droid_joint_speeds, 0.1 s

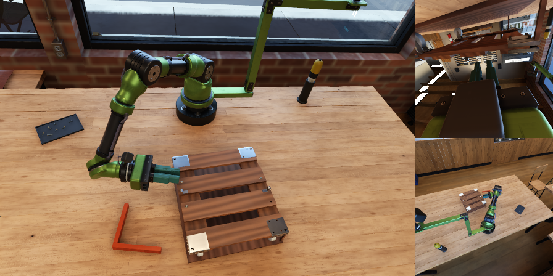R joints 39 58 -4 88 10 135 -23, 386 -102 105, 14 99 -7, -99 14 0, 14. Camera 837 -120 778, -66 14 -74, 12 99 8

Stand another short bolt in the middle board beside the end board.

[0.11, -0.16, -0.19, -0.27, -0.40, -0.09, 0.14, 0.85]
